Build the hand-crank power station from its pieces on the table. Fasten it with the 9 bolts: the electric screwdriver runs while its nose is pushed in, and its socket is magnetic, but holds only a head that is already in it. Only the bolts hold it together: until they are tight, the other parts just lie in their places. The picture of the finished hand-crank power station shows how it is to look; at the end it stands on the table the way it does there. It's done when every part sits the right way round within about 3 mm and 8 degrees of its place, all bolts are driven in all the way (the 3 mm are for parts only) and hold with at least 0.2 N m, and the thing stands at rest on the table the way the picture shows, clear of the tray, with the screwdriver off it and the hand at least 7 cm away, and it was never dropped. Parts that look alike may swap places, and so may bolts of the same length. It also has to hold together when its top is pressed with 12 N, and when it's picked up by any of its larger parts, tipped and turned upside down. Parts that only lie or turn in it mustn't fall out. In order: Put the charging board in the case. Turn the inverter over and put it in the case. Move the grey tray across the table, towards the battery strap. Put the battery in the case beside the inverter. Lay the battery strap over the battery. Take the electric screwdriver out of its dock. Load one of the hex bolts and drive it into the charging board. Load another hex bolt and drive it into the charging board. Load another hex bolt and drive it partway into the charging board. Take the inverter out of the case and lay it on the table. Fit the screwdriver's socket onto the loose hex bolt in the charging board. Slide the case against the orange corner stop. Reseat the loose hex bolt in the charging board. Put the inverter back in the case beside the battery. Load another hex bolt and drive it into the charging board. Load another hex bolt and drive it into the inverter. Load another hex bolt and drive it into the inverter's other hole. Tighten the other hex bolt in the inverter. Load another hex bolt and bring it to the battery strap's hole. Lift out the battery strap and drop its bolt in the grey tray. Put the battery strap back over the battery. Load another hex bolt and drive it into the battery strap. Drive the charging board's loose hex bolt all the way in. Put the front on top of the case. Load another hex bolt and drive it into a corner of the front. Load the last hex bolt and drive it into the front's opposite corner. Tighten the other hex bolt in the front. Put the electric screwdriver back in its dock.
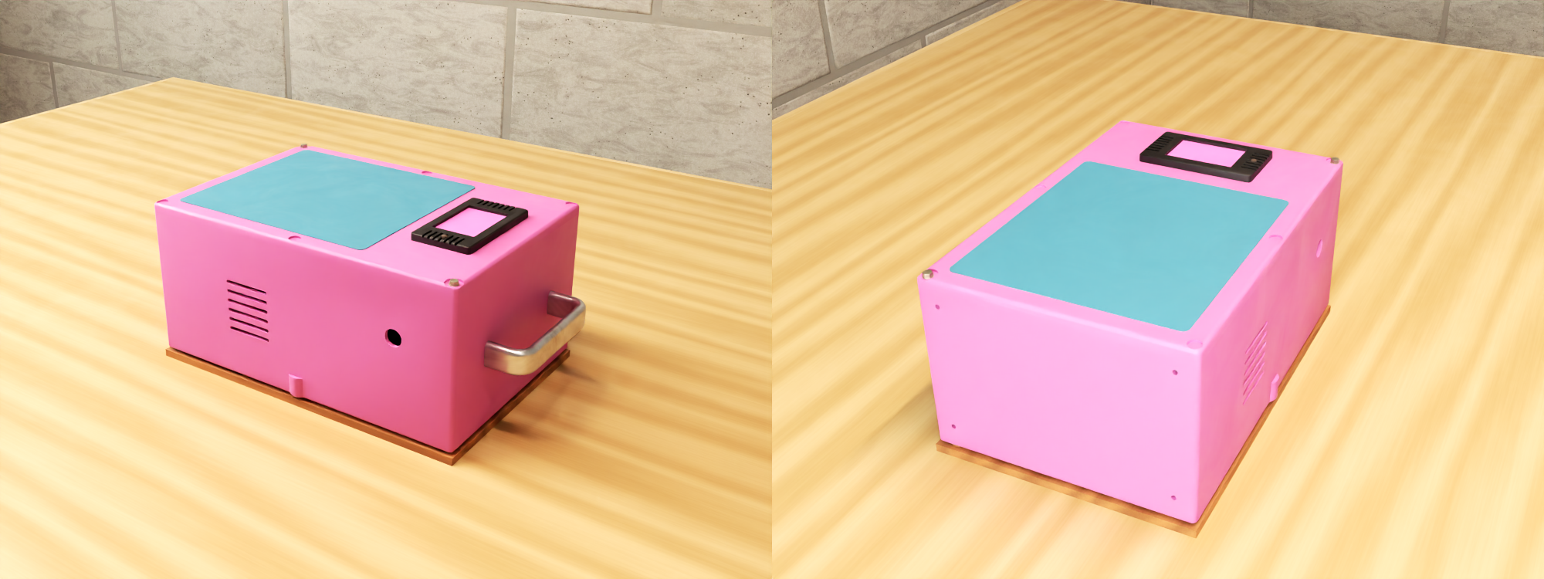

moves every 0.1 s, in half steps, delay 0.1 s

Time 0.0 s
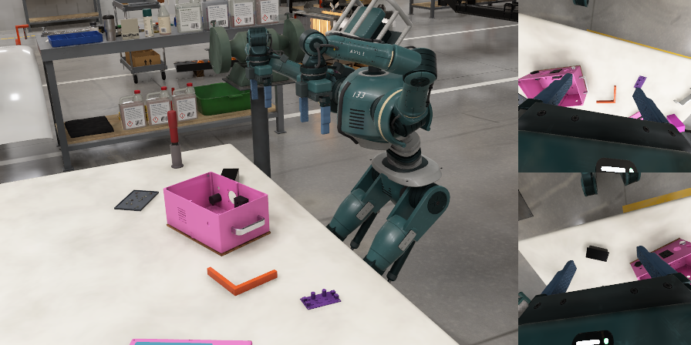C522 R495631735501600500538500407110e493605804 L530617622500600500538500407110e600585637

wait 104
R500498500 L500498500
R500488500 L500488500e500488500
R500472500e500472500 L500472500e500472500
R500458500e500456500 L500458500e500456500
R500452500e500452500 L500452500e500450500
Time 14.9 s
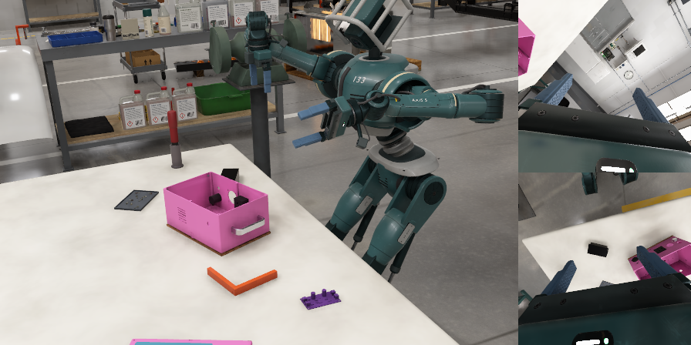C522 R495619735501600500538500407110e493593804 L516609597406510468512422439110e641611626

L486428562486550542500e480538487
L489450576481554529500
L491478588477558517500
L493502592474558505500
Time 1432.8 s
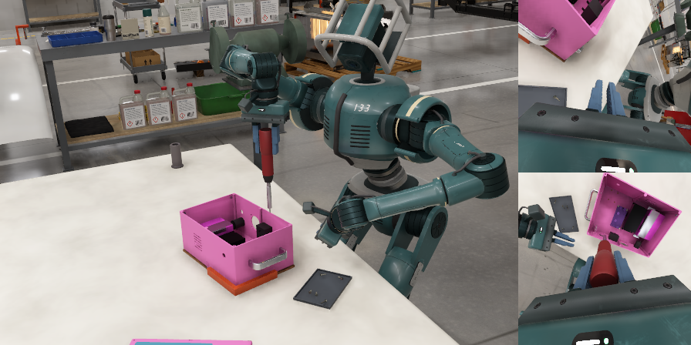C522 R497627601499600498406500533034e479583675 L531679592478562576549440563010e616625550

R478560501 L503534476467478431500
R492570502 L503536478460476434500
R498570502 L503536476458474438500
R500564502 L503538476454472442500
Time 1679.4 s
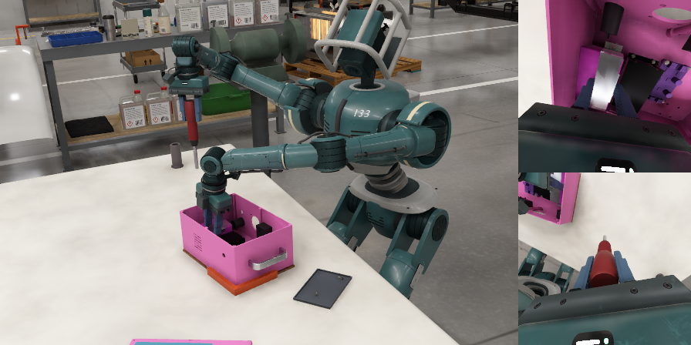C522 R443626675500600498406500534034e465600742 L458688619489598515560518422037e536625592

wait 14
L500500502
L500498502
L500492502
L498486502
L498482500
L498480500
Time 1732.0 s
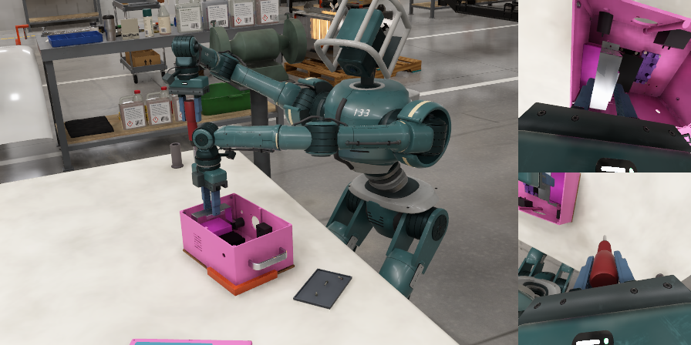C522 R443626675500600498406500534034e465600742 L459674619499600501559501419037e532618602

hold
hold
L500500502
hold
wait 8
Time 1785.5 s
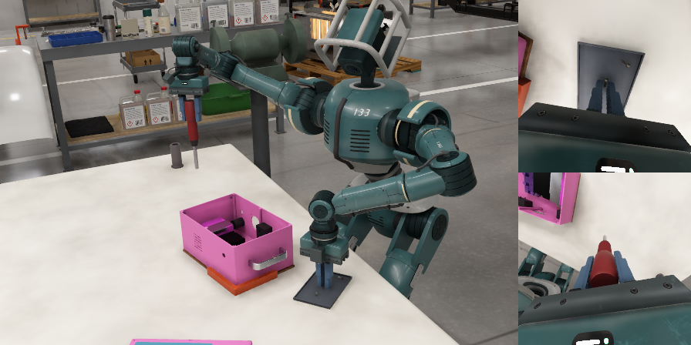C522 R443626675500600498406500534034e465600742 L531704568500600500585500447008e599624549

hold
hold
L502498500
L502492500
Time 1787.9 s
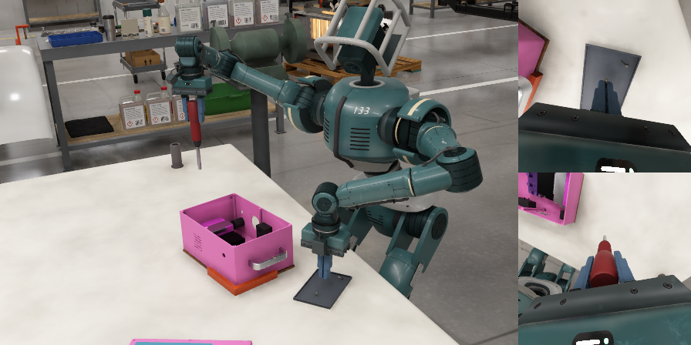C522 R447626672500600498406500534034e465599741 L531697569495600507588508453002e602622549

R581496431 L503472532549460520500
R585496427e502464446 L503468536555458520500
R587496425 L505466538559458518500
R587494427 L507464538562460514500
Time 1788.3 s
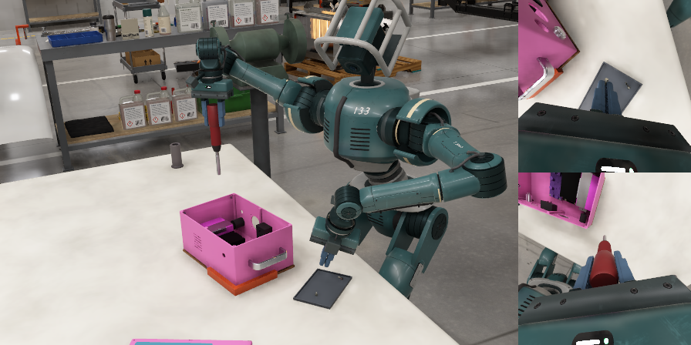C522 R464626657499600498406500534034e464593732 L531691576474589538594532488002e616626550

R585492427 L507464536564464510500
R583492427e515460426 L505462534568466507500
R587494425 L505460534570470505500
R591496423 L507460534570474503500
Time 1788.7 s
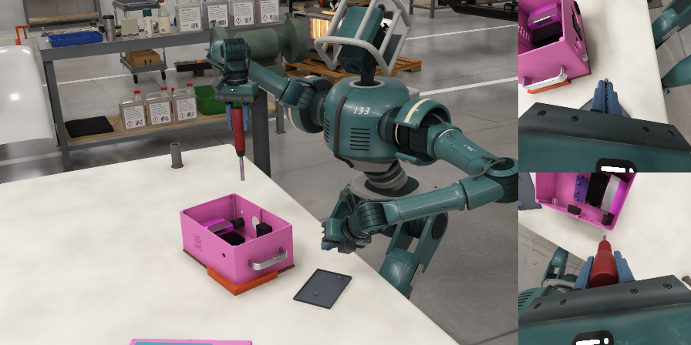C522 R482624641499600498406500534034e466585717 L532683584455561565589534530002e629631553

R591500423 L509460532572478501500
R589498423e539472413 L509458532570482499500
R587498423 L503462534562488498500
R587496423 L495470536548494498500
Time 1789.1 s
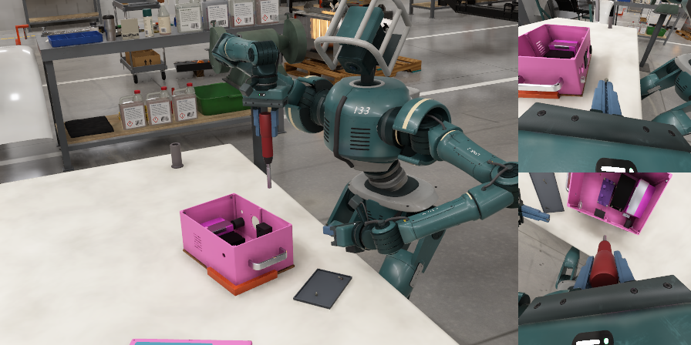C522 R501624625499600498406500534034e473579699 L534675591444524579583512555002e634635555

R585496423 L487480536530496499500e486508495
R583496425 L483488535516498501500
R581496429e565490424 L483492527
R574498435 L489496518
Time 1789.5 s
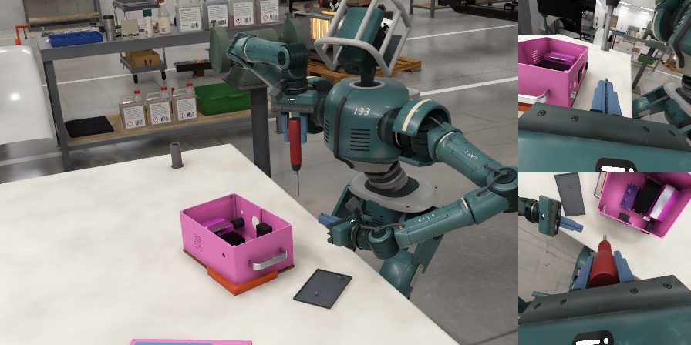C522 R519624609499600499406500534034e484576680 L531671598442508581581500558002e632637554

R562506446 L494498508
R544512460
R519512479
R504510494
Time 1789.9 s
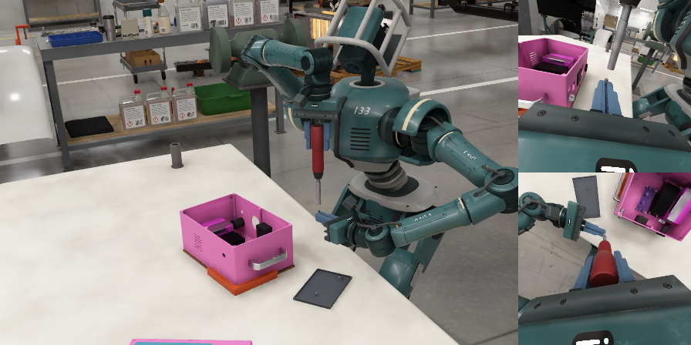C522 R531626599499600498406500534034e496576667 L530671599442508581581500558002e631637554

R498506500
hold
R500498500
hold
hold
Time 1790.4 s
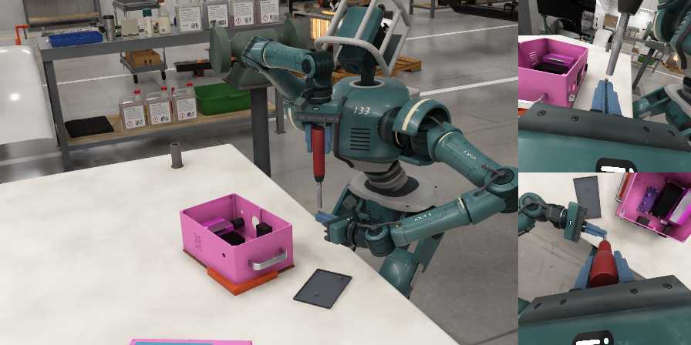C522 R531627598499600498406500534034e496577666 L530671599442508581581500558002e631637554

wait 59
R498500500
R496504500
R494508498
R496508500
R500508500
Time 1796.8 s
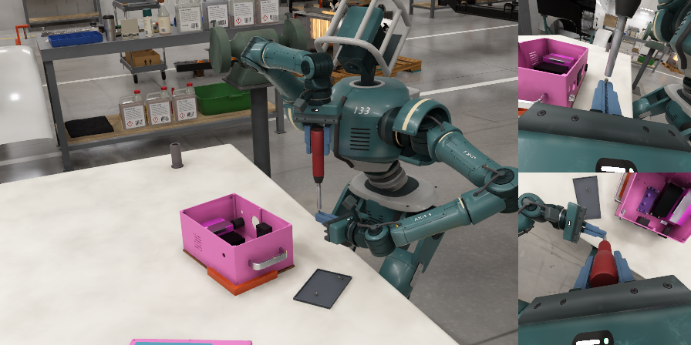C522 R530628598499600498406500534034e495577666 L530671599442508581581500558002e631637554

R500508500
R500510500
R500512500
R500514500
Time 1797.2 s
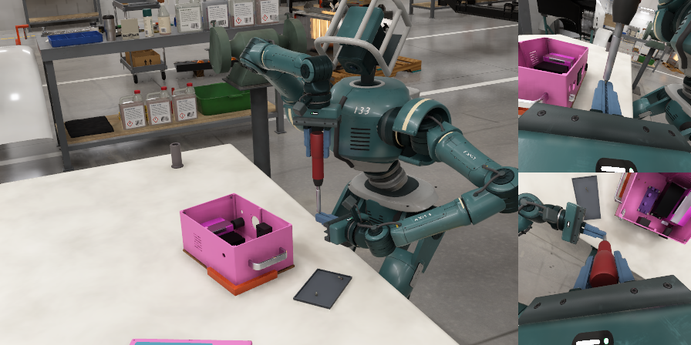C522 R530630598500600498406500534034e495578666 L530671599442509581581500558002e631637554

R500516500
R502514500
hold
R502510500 L500492502
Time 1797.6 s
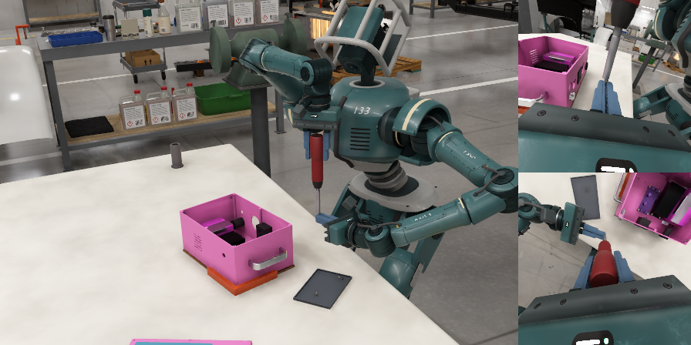C522 R530632598499600498406500534034e495578666 L530672599442510581581500558002e631637554

hold
hold
R500506500
R500504500
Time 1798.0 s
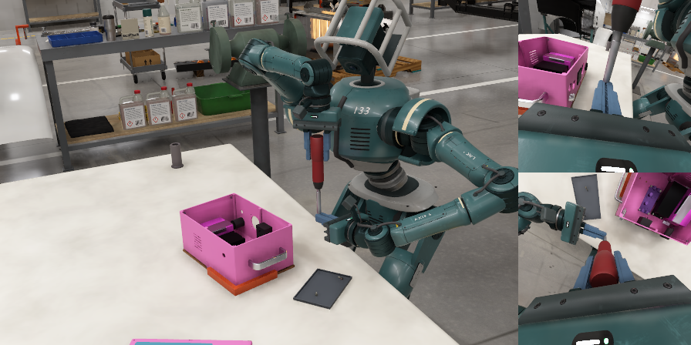C522 R530632598500600498406501534034e494579666 L530671599442509581581500558002e631637554

R500498500
R500496500
R500498500
hold
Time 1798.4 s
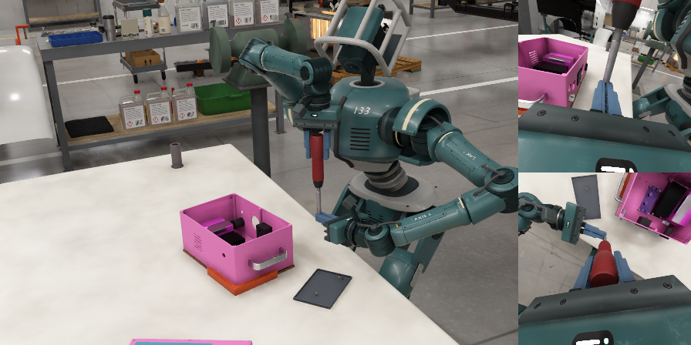C522 R530631598500600498406500534034e494578666 L530671599442509581581500558002e631637554

hold
hold
hold
hold
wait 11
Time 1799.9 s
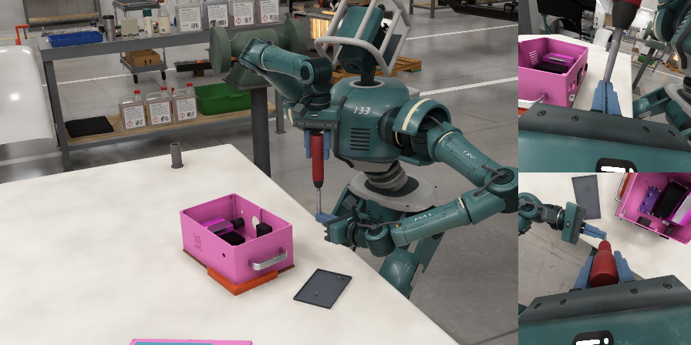C522 R530631598500600498406500534034e494578666 L530671599442509581581500558001e631637554

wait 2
L500498500500500500514
L500498500500500500508
hold
L498498498
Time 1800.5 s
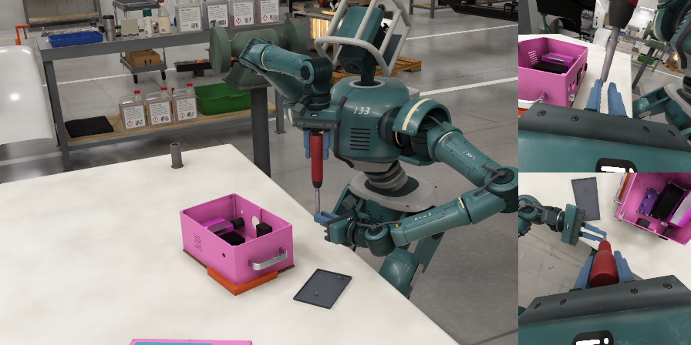C522 R530631598499600497406500534034e495578666 L530671599442509581581500558009e631637554

hold
hold
R502500502 L500498498
R502494502 L502498496
R500488502 L502498494
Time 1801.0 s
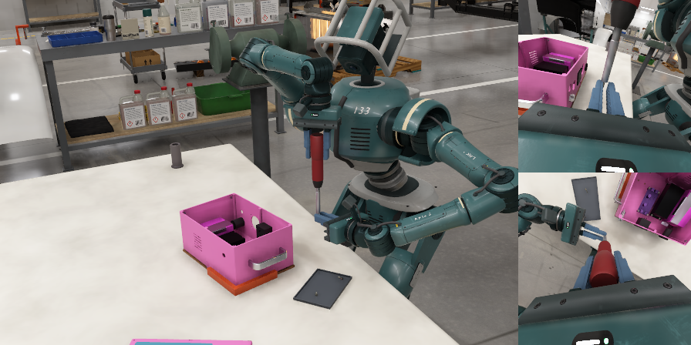C522 R530631598499600497406500534034e495578666 L530671599442509581581500558008e631637554

R500478500 L504500494
R500474498 L504500496
R500476498 L504500496
R500486500 L502500496
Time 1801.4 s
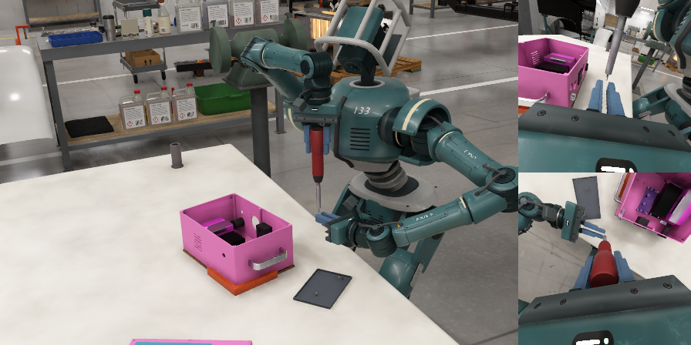C522 R530627598499600498406500534034e495577666 L531671598442509581581500558009e631637554

R500492500
hold
hold
hold
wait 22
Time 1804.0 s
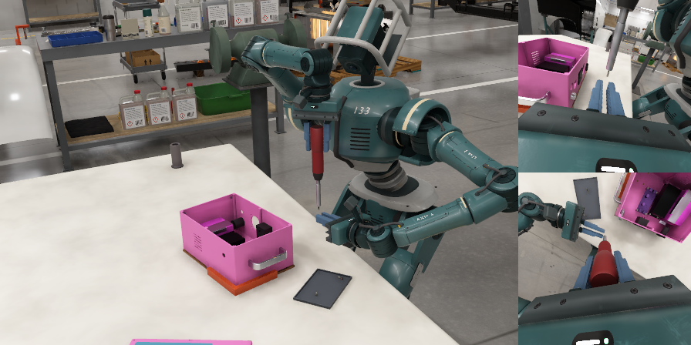C522 R530626598499600498406500534034e496577667 L531671597442509581581500558009e632637554

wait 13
R494498504
R482498509
R459498519
R439498530
R422496539
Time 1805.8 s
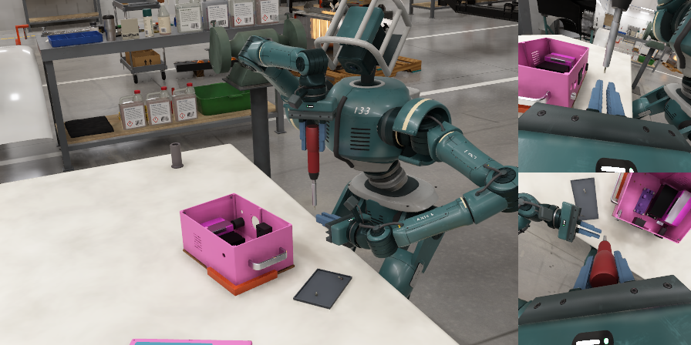C522 R526626600499600498406500534034e493577669 L531671597442509581581500558009e632637554

R414494547
R412496549e450502564
R410498551
R410500549
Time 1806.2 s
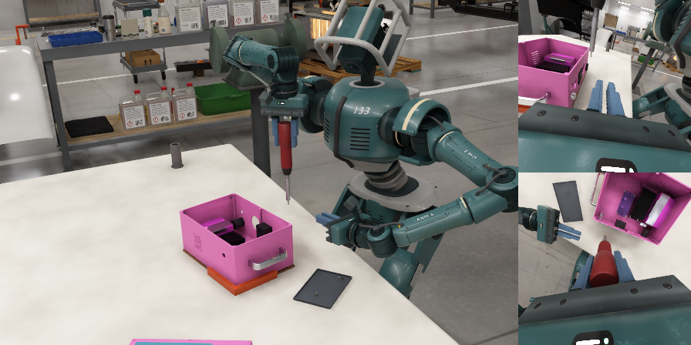C522 R508626609500600498406500534034e481578681 L531671597442509581581500558009e632637554

R412502547
R408502547
R408500549500500502500
R414506547
